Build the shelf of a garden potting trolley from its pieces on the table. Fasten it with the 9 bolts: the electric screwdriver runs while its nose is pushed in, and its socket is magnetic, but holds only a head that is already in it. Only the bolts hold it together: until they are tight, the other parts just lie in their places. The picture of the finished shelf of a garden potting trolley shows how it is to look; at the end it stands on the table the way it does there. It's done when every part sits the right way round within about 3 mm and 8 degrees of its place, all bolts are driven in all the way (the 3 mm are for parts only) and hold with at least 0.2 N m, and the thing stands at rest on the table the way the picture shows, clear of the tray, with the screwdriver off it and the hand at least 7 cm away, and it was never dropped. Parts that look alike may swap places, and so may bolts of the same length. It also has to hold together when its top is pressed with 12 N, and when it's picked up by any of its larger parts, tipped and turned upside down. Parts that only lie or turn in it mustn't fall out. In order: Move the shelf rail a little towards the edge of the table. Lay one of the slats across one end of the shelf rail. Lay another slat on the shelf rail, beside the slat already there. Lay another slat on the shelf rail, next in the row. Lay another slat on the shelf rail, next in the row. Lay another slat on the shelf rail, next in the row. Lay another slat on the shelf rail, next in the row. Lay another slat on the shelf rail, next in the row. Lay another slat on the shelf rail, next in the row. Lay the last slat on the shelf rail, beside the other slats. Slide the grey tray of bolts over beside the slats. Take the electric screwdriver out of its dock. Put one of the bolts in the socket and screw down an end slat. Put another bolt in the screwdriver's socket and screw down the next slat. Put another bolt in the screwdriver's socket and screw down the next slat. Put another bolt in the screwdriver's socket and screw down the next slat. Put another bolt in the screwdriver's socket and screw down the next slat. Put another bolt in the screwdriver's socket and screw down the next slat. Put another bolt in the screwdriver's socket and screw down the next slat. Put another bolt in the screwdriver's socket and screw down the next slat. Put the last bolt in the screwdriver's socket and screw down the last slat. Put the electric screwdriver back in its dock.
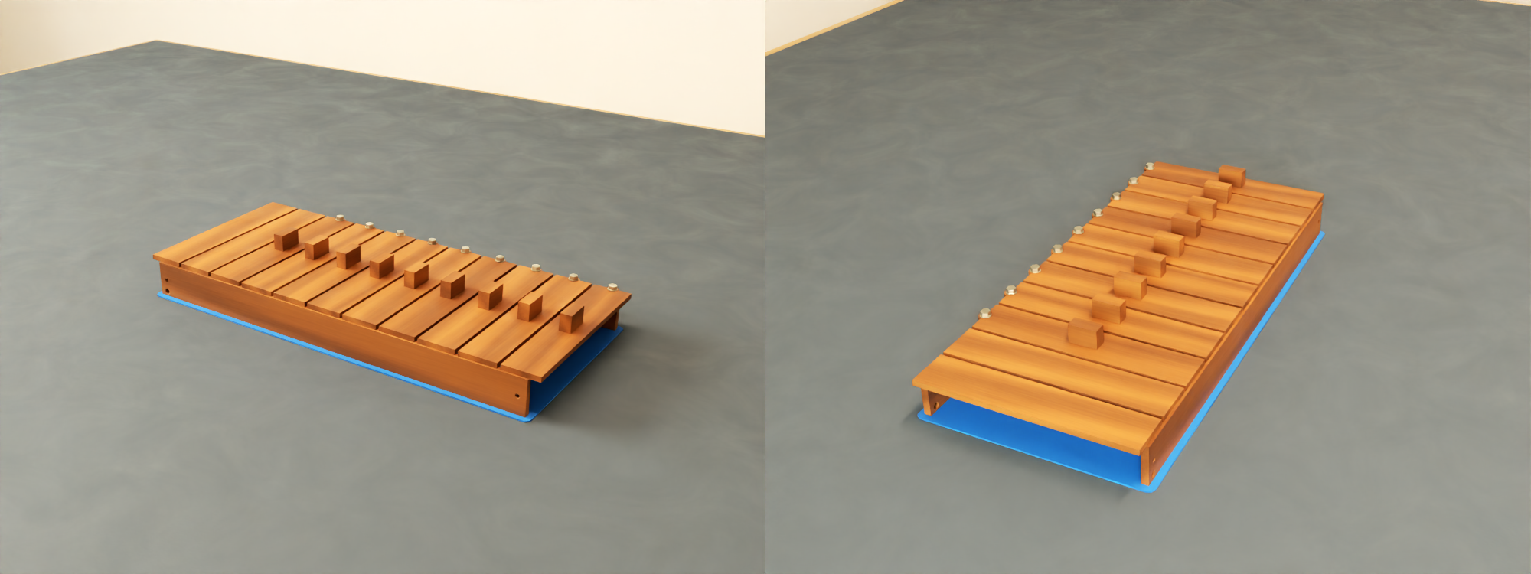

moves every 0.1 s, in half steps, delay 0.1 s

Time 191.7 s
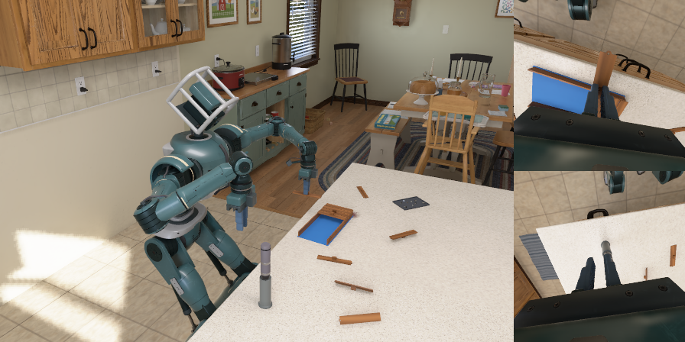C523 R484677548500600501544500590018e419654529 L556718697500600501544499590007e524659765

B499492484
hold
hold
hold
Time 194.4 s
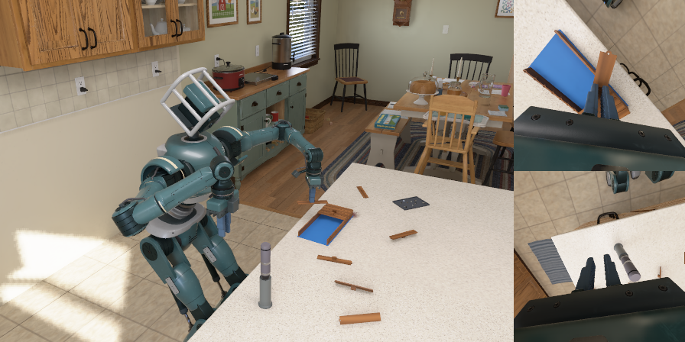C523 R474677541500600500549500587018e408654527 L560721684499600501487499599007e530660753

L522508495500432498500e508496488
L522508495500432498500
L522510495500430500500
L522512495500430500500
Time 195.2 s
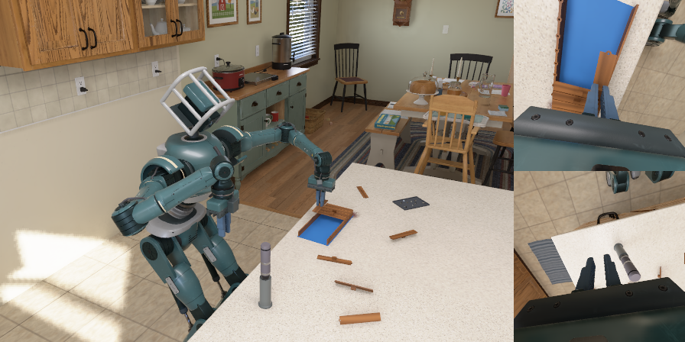C523 R474677541500600500549500587018e408654527 L569724682498600500410498543007e534661748

Re502504500 L523510493502430500500
L522508495502430500500e509498486
L522508495500432498500
L523504493500432498500
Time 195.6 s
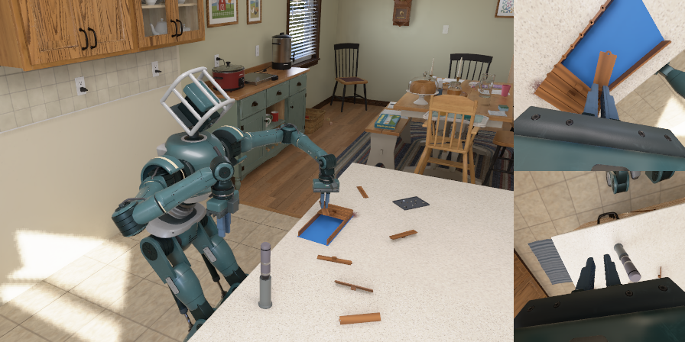C523 R474677541500600501549500587018e408654526 L574726681498600501400498494007e536661745

L522510495500430500500
L522508495500430500500
L522508495500432500500
L522508495500434500500
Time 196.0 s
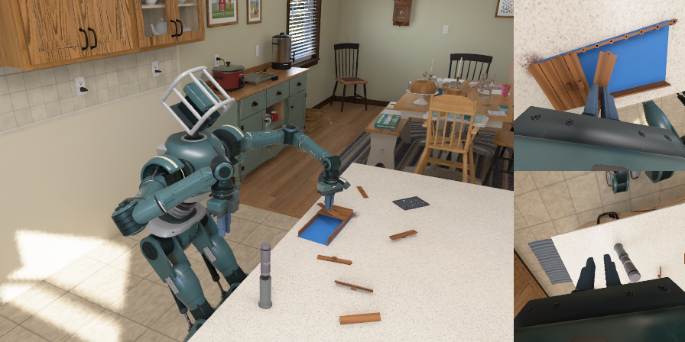C523 R474677541500600500549500587018e408654526 L578728680498600500415498447007e537662742

L519508494500436500500e507498486
L516506497500450498500
L512504497500466498500
L506504499500482500500
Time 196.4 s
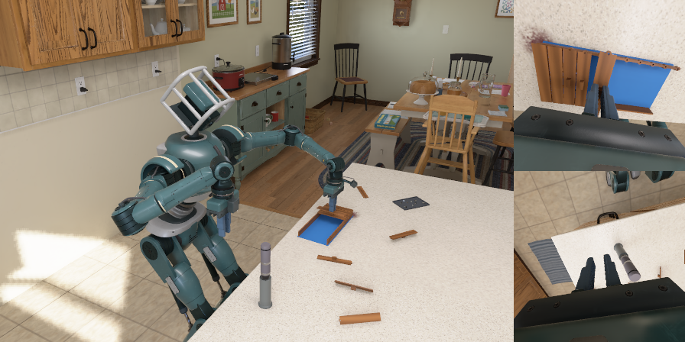C523 R474677541500600500549500587018e408654526 L582729679499600499443498418007e539662739

hold
hold
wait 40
L498502502
L497510505
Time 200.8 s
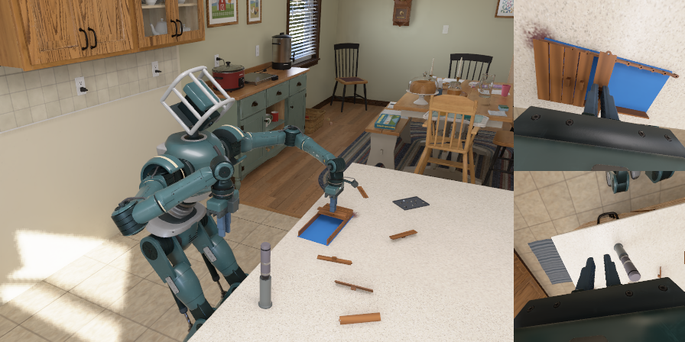C523 R474677541500600500549500587018e408654526 L582730678499600499448498415007e539662738

L494522509502502500500
L493534514
L493536514502502502500
L494532509
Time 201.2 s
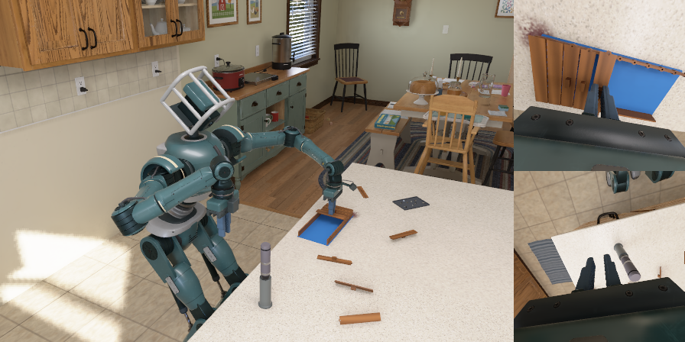C523 R474677541500600500549500587018e408654526 L581735681499600500447499415007e539663739

L498522502
L500514500
L500508500
hold
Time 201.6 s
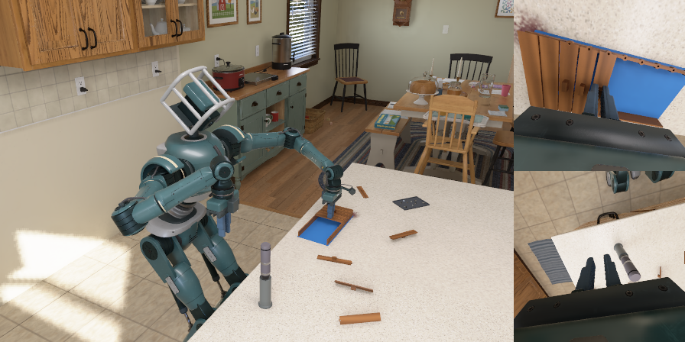C523 R474677541500600500549500587018e408654526 L581739681498600500447499415007e539665739

hold
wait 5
L500502500500500500515
L500502500500500500510
hold
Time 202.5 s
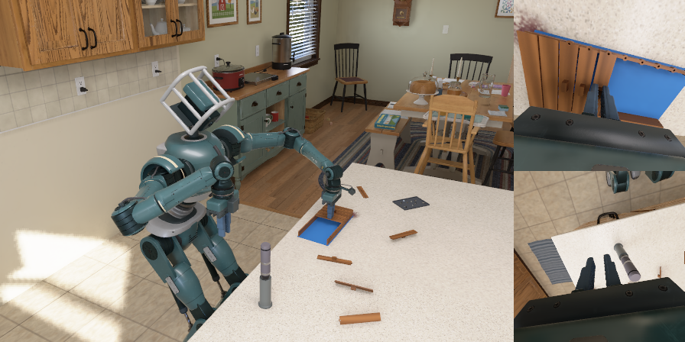C523 R474677541500600500549500587018e408654526 L581739681498600500447499415012e539665739

hold
L500498500
L502490500
L502480500
L503464497
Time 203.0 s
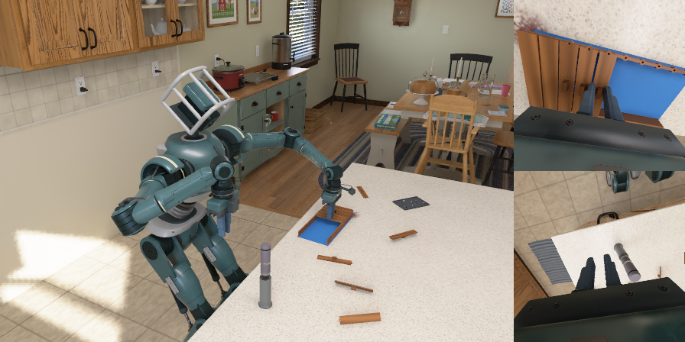C523 R474677541500600500549500587018e408654526 L581739681498600500447499415017e539665739

L507452494
L509456494
L509468494
L505482497
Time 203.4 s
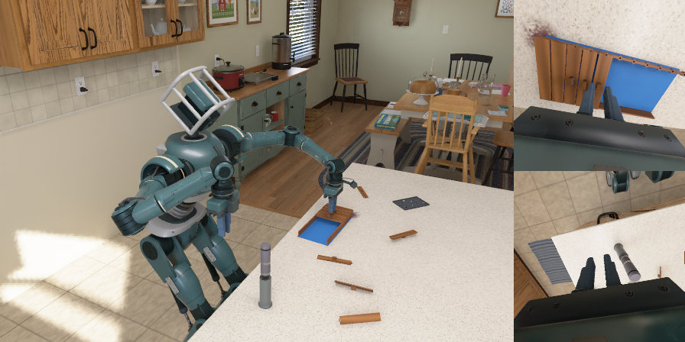C523 R474677541500600500549500587018e408654526 L582730680498600500447499415017e539663740

hold
L500500500
hold
hold
hold
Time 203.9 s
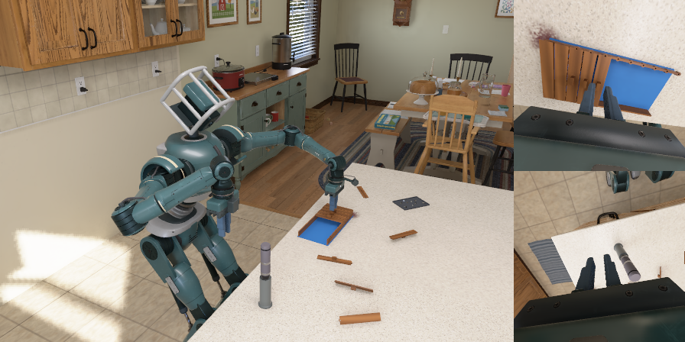C523 R474677541500600500549500587018e408654526 L583728680498600500447499415017e539662739

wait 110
R505500503 L502500510502496502500
R510500508 L503500524504492501500
R518500519e516486501 L507502550509484504500
R527500529e523476501 L510504574515478505500
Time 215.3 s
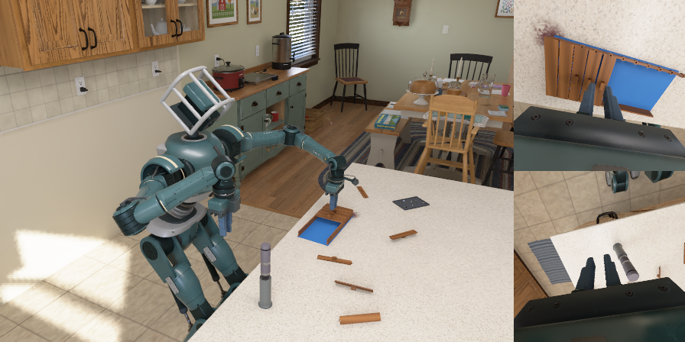C523 R475677542500600501549500587018e409654526 L583728683497600502450501413017e539662740

R537498539e533470501 L511506592520472506500
R545498546e544470503 L511504600521468504500
R544498544 L510506602521468504500
R537498539e542480505 L510506602521468504503
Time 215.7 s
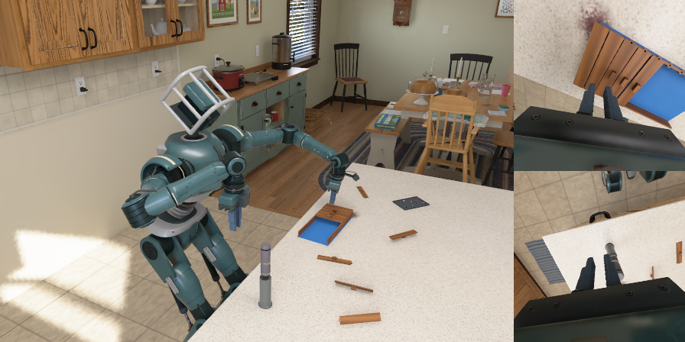C523 R483677551500600500549500587018e415648527 L585729702492599515469512406017e536661744

R527498529 L511502600523468501500
R516500519 L511502598525468501496
R508500509 L511500600524468499500
L513500601524470499496
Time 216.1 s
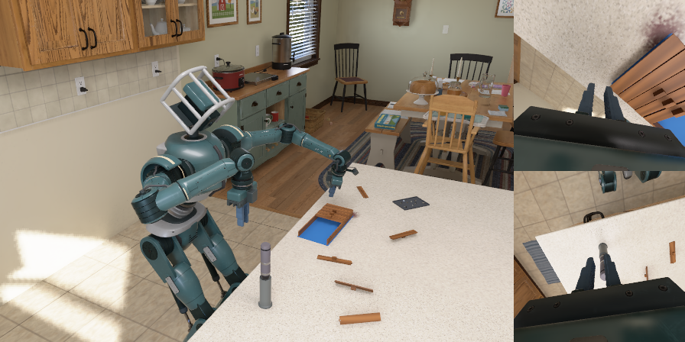C523 R488676556500600500549500587018e422645528 L587730723485595528491527404016e534662747

R500500500 L514500603526470497500
L511500602526470497500
L511500600525472495500e502498498
L511500600527472494500
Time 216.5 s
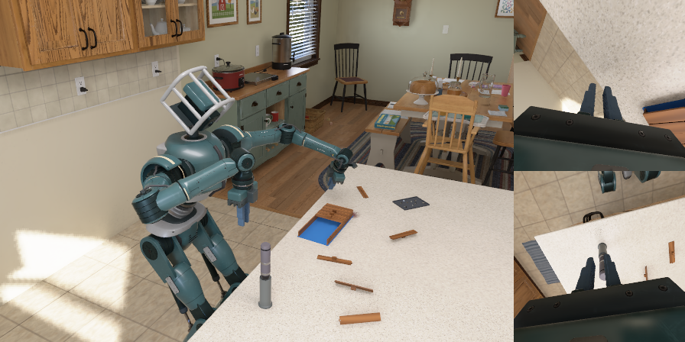C523 R488676557500600500549500587018e423645528 L590730745479589540512543411015e533663749

R500500500 L512500596527474492500
L512502585525476493500
L509500563519482494500
L507500541513488495500
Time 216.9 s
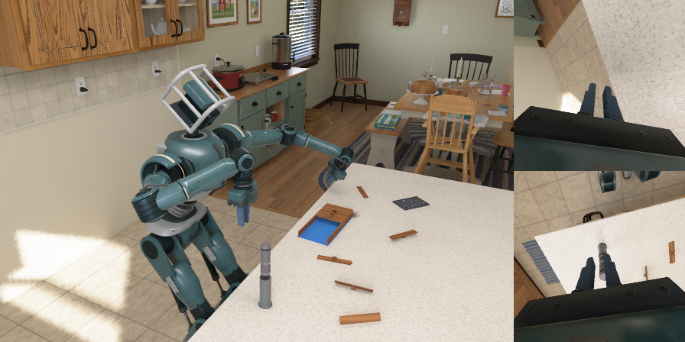C523 R488676557500600500549500587018e422644528 L592731764474582552530558424015e535664746

L504502520
hold
L500500500
hold
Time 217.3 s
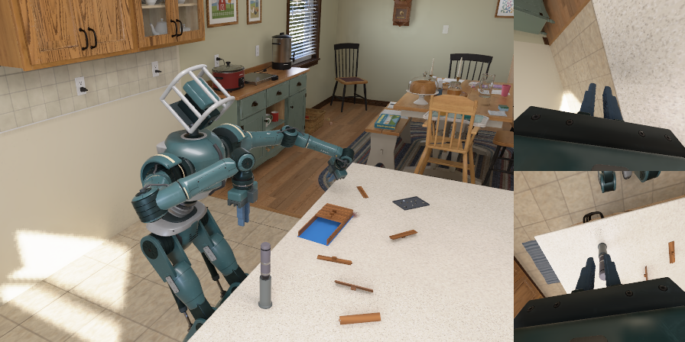C523 R488676557500600500549500587018e422644528 L592731767473580554534560427015e536665744

hold
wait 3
B500498497
B501493486
B502485470
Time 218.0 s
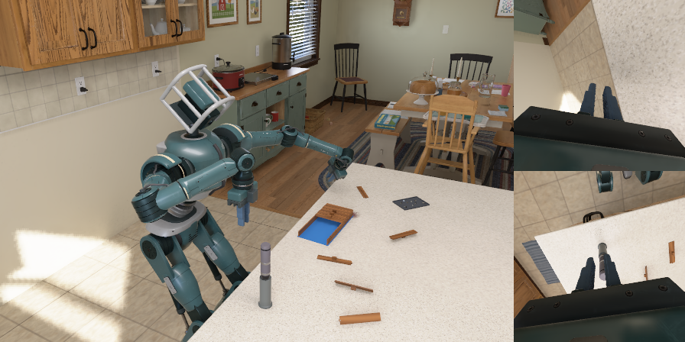C523 R488676556500600500549500587018e422644528 L593731767474580554533560427015e535665744

B503477454
L499496496502500500500 B504471444
B504468439
B504469441
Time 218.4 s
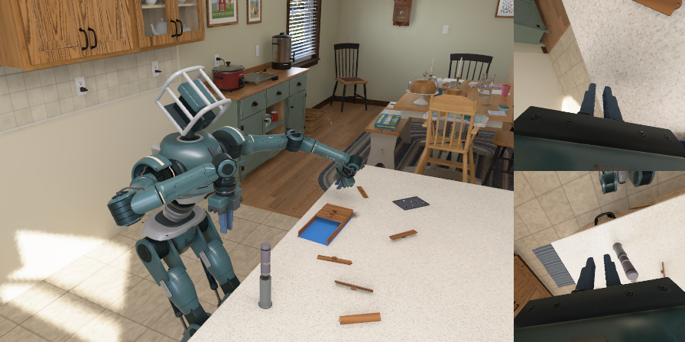C523 R472676542500600500559500581018e403644522 L601731739480580557525560424015e541665724

L500500502 B503474449
B503481461
B502489477
B501495489
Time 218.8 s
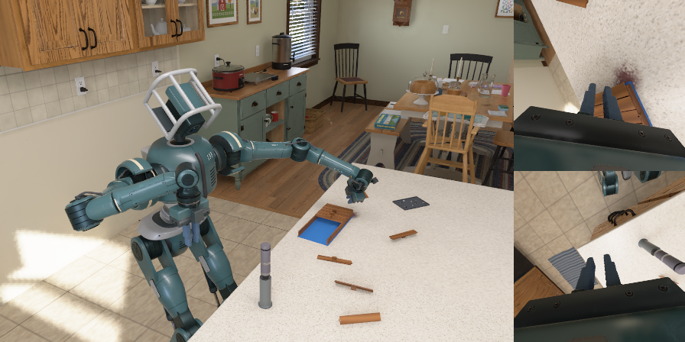C523 R449676527500600501571499571018e378644517 L606730702489580560513561421015e545665695

B503493484
B507485468
B511476450
B513470439
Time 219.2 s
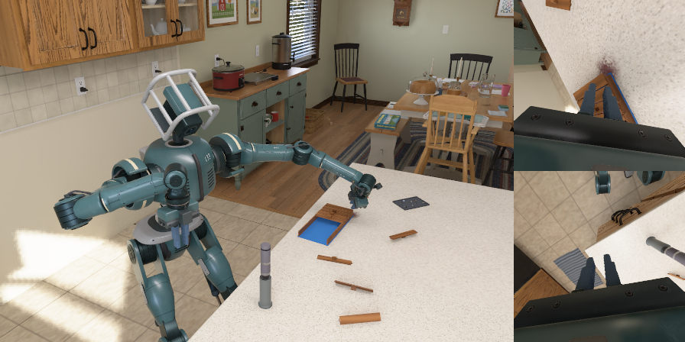C523 R441676523500600500575500566018e369644516 L608731689492580560508560421015e547665685

B513469435
B512471439
B510476449
B507483464
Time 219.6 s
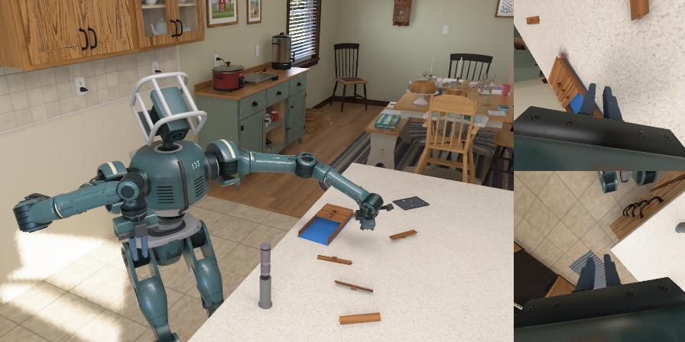C523 R414676508500600501585500552018e342644515 L608731641503580560494560421015e547665649

B504492483
B504495488
B508492477
B514484458
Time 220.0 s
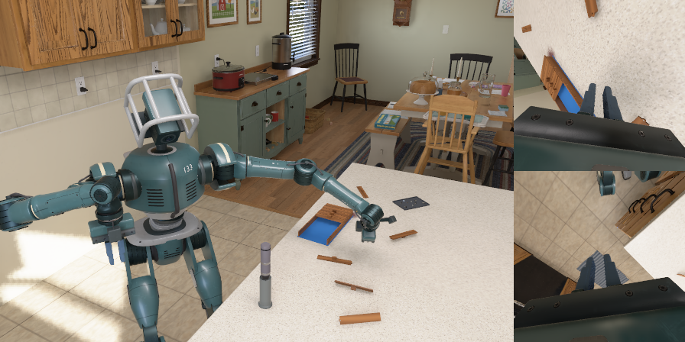C523 R402676504500600500589500546018e331644516 L605731623508580560488560421015e545665635

B519477444
B521474436
B521474436
B518477443
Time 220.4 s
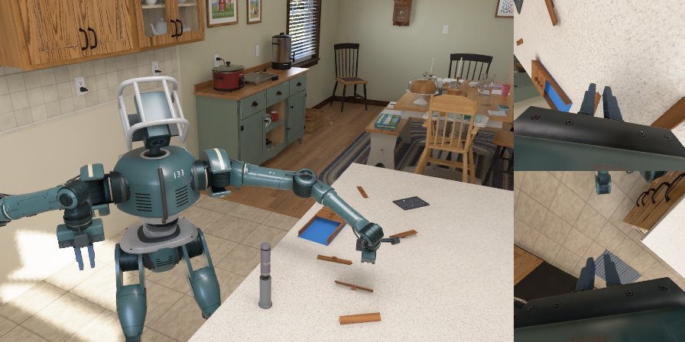C523 R380676496500600500595500532018e312644519 L599731584517580558477560424015e541665605

B515482456
B508490474
hold
hold
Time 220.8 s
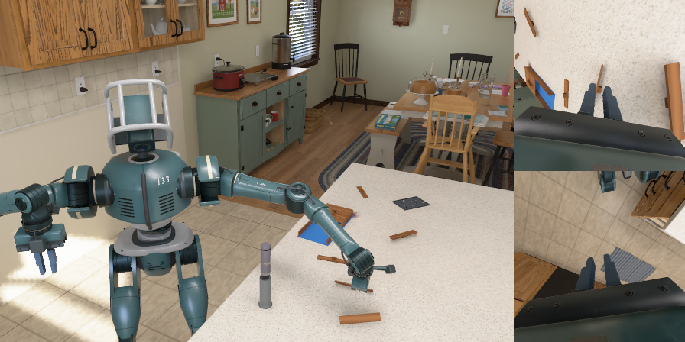C523 R359677492501600501598499519018e295644524 L588730550524579556467561428015e534665579

hold
hold
hold
hold
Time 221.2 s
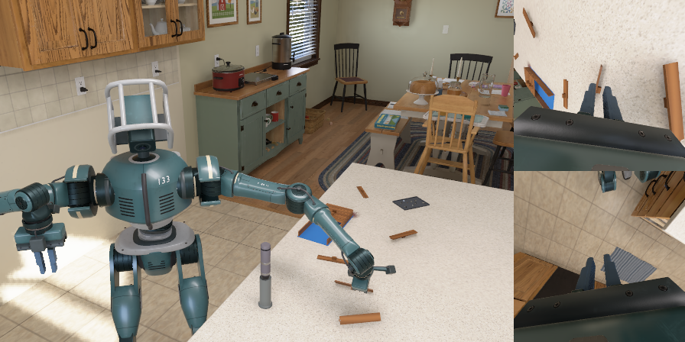C523 R360676493500600500598500519018e295644524 L588731551524580555467560428015e534665579

hold
hold
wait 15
L501506504
L501514512
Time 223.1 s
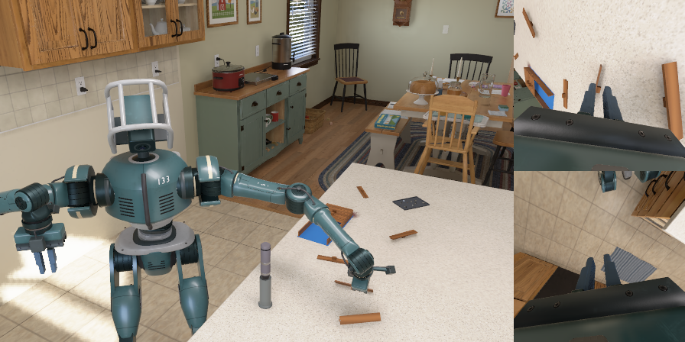C523 R360676493500600500598500519018e295644524 L588731551524580555467560427015e534665579

L501528524
L503538534
L504542536
L505540532
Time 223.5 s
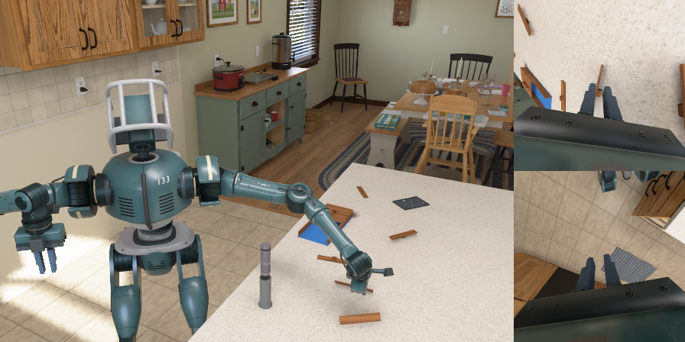C523 R360676493500600500598500519018e295644524 L589737556524580555467560428015e535666582

L505534525
L507526521
L505516515
L504510509
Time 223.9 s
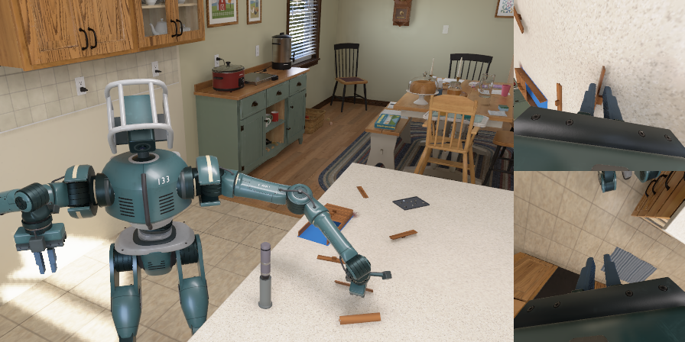C523 R360676493500600500598500519018e295644524 L590744561524580555467560428015e535668585

L503506503
hold
hold
L500500500500500500485
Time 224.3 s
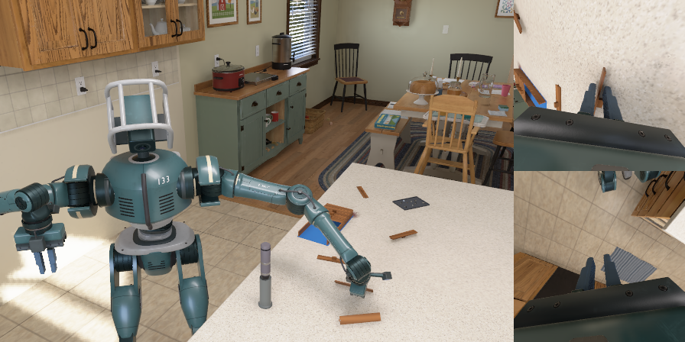C523 R360676493500600500598500519018e295644524 L590745562524580555467560427015e535669585

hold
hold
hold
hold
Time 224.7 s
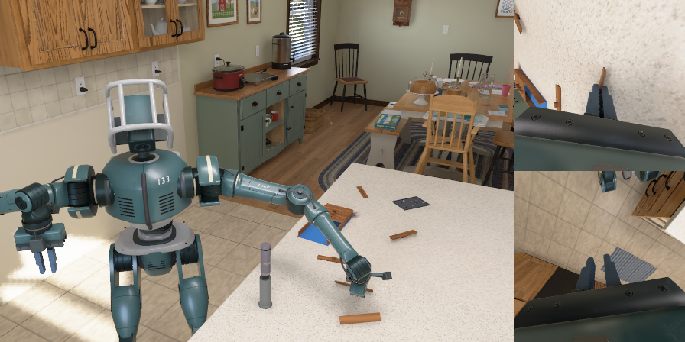C523 R360676493500600500598500519018e295644524 L590745562524580555467560427003e535669585

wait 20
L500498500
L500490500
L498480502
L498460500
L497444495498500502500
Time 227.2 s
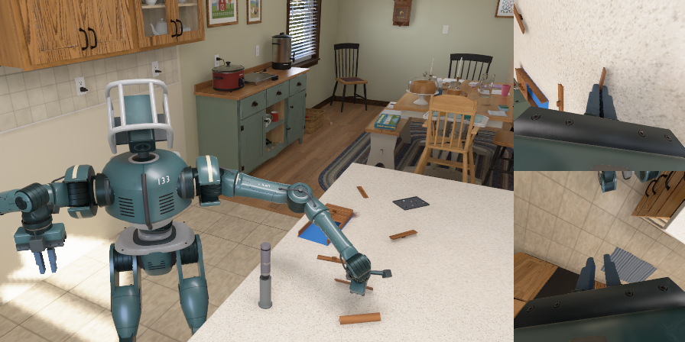C523 R360676493500600500598500519018e295644524 L590742562524580555467560428003e535668586

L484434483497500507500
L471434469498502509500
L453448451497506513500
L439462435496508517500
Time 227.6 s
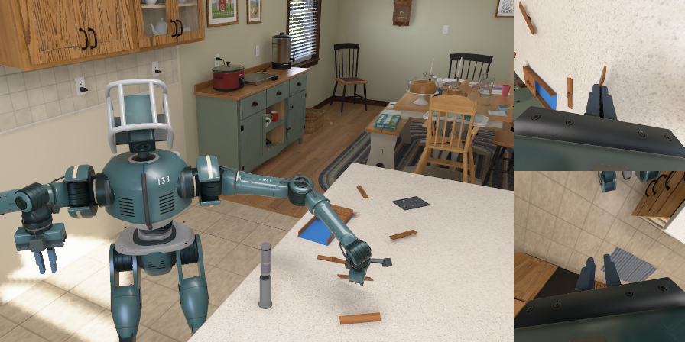C523 R360676493500600500598500519018e295644524 L586728557521582553463557427002e536663590

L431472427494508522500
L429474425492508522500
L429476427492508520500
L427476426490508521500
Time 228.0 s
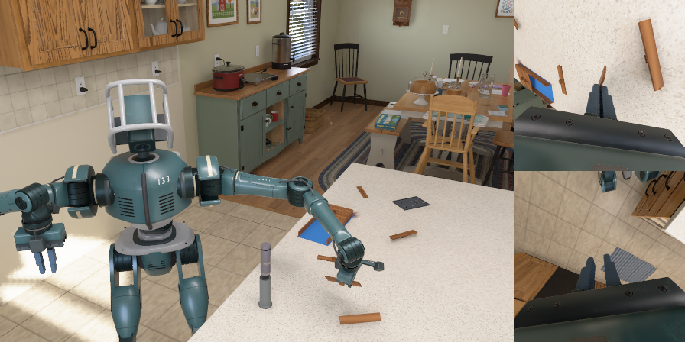C523 R360676493500600500598500519018e295644524 L572722542512587548451547427002e535661585

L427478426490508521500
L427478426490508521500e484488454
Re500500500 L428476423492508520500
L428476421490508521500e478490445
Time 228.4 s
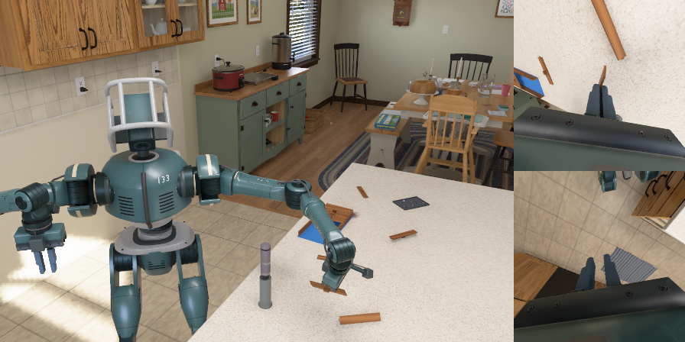C523 R360676493500600500598500519018e295643524 L557717526502591541441534427002e533660576

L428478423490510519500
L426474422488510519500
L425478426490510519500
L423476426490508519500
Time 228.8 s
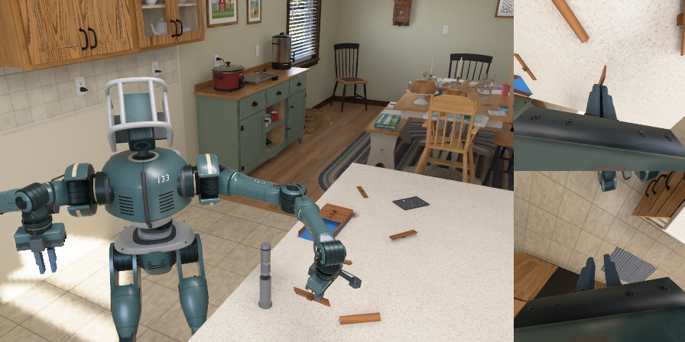C523 R360676493500600500598500519018e295643524 L542712510492594534432520430002e528658565

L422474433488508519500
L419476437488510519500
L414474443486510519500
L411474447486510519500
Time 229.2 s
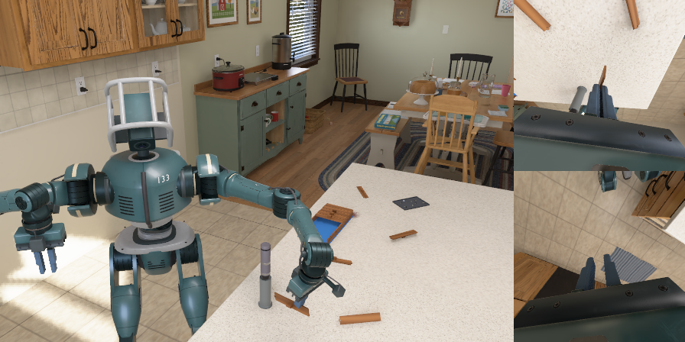C523 R360676493500600500598500519018e295643524 L525707496481594527425504434002e522657556

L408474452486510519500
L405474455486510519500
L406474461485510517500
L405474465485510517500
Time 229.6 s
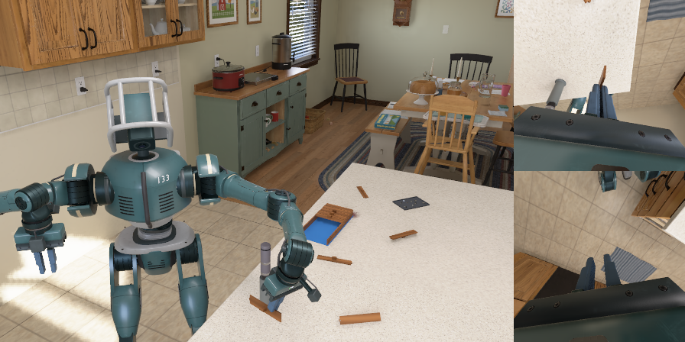C523 R360676493500600500598500519018e295643524 L506701486470594519421487440002e518657551

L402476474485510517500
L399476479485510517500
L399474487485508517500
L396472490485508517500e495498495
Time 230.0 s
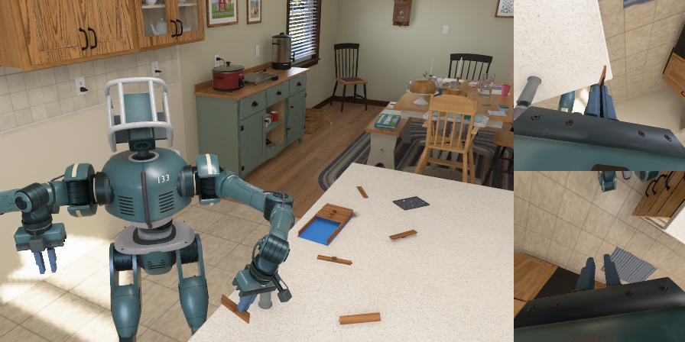C523 R360676493500600500598500519018e295643524 L485695480460591511420472448002e515657548

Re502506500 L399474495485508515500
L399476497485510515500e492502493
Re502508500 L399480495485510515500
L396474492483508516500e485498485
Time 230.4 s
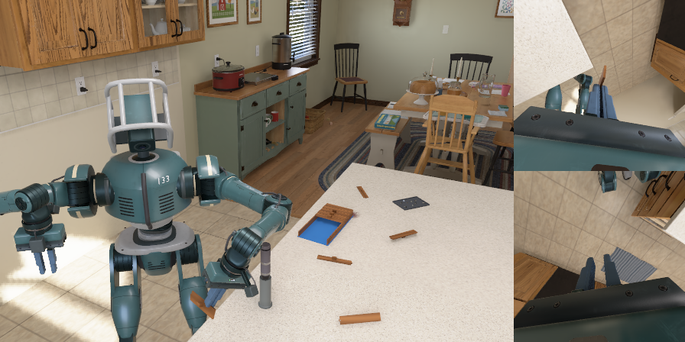C523 R360676493500600501598500519018e295644524 L464690479451587504420458457002e514659547

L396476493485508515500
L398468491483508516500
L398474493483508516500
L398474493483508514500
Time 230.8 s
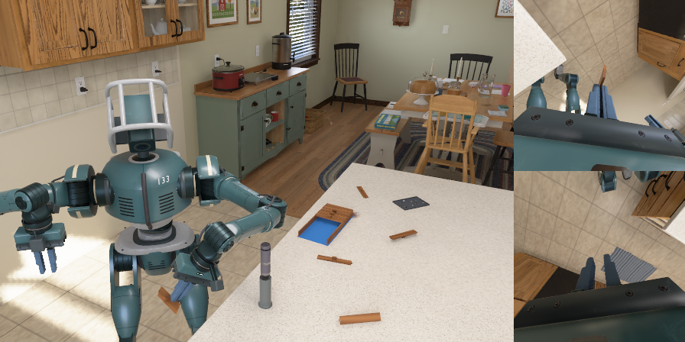C523 R360676493500600500598500519018e295644524 L442685477442582497423445467002e510658543

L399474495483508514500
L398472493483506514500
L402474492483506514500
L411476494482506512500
